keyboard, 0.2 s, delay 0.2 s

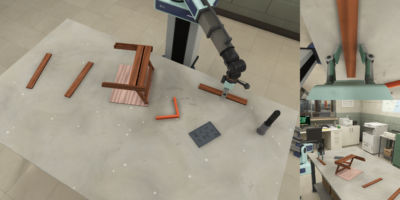R 450 1153 818, 0 100 0, -42 0 -91, 50. Base. Camera 1177, 0 83 55, 100 0 0

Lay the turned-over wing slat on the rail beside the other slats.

> a6 f2 w3
